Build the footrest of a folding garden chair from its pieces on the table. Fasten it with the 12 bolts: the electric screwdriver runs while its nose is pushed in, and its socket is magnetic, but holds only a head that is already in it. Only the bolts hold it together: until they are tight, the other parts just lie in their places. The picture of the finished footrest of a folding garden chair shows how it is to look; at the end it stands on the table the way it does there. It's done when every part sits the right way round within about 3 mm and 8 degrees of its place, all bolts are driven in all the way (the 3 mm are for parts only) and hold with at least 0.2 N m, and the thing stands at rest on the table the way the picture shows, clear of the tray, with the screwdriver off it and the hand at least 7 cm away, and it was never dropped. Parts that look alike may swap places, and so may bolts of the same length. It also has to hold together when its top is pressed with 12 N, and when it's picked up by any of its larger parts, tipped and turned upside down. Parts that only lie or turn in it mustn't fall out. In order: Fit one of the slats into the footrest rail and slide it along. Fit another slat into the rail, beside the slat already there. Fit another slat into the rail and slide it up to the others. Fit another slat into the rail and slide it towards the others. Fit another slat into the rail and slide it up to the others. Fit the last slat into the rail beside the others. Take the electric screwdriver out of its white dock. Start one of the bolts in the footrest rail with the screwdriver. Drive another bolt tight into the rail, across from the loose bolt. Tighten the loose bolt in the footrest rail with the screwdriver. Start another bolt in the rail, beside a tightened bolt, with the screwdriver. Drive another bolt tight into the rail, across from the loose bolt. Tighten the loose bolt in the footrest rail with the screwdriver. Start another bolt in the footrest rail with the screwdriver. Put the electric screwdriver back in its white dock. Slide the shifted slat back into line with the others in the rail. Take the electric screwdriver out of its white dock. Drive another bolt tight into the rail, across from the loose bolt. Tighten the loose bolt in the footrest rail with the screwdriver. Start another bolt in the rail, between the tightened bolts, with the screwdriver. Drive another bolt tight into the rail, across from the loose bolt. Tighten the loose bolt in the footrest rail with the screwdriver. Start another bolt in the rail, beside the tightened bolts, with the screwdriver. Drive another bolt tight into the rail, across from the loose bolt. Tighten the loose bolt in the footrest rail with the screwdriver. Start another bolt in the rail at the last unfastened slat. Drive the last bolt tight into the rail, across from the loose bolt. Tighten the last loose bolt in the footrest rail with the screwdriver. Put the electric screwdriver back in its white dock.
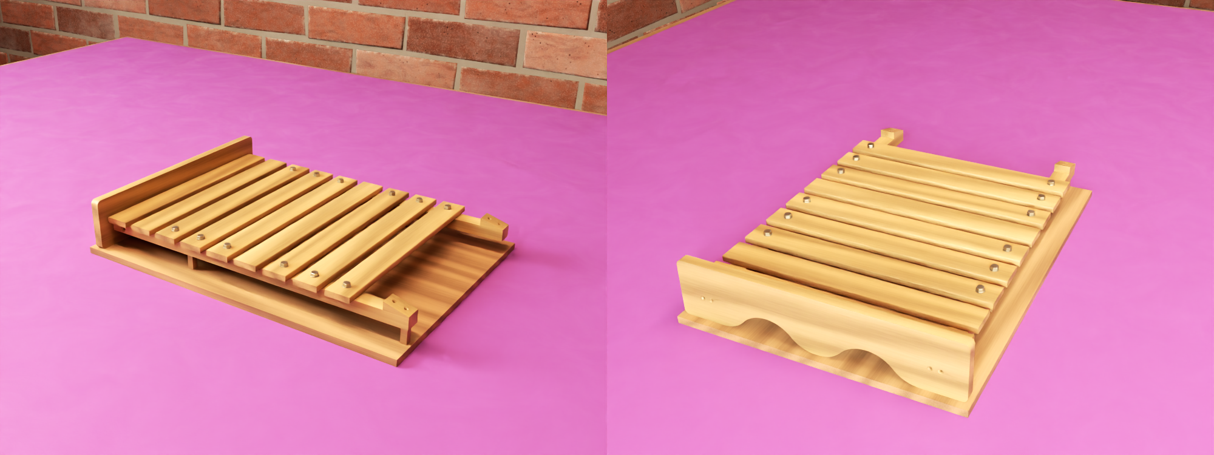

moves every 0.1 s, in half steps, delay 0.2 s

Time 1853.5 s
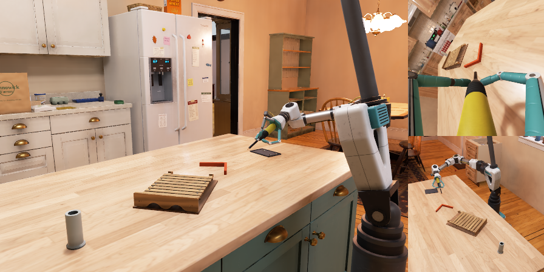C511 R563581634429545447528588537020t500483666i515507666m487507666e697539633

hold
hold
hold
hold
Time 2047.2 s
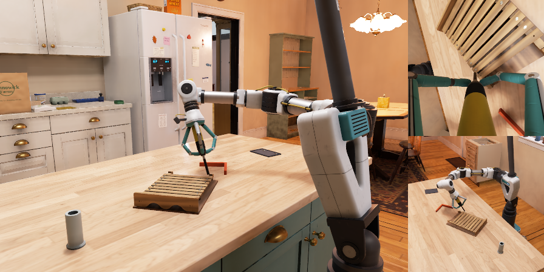C511 R498580549521591463499538593020t500483666i514507666m485507666e571524575

R523472461540500527500e555452517
R523480455545500530500
R522488457544500529500
R516496466535500524500
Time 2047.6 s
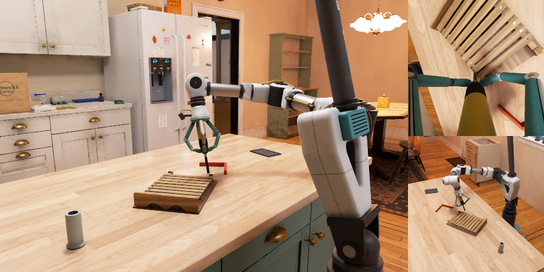C511 R499577546511597480495521598020t500483666i514507666m485507666e577519577

R511500476524500517500
Rt500522486
hold
Rt500522485
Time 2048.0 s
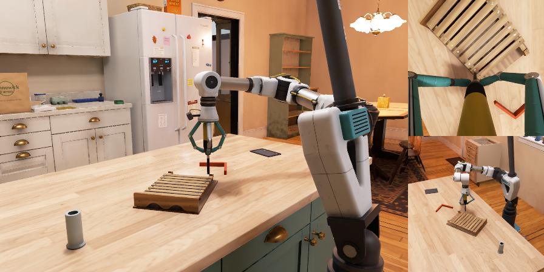C511 R501577542498600499494501600020t500483666i514507666m485507666e584513578

Rt500523485
hold
Rt500522485
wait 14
R503498497498500504500
R506504501496502508500
